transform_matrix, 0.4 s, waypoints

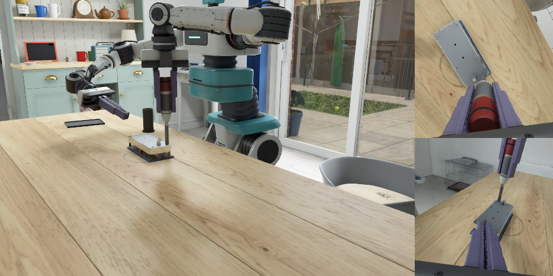R 452 93 857, -48 81 -35, 86 51 0, 2. L 384 314 911, 0 0 -100, -97 26 0, 31. Base. Camera 763 1348 1112, -43 -87 -26, -90 44 0
right matrix: -0.176 0.862 -0.475 0.452 0.303 0.507 0.807 0.093 0.937 -0.002 -0.350 0.857; gripper: 0.002
left matrix: -0.256 -0.967 -0.004 0.384 -0.967 0.256 -0.005 0.314 0.006 0.003 -1.000 0.911; gripper: 0.031
base: 0.000 0.000 0.000

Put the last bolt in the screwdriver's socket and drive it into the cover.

right gripper: 0.000
left matrix: -0.255 -0.967 -0.004 0.393 -0.967 0.255 -0.006 0.285 0.007 0.002 -1.000 0.963; gripper: 0.000
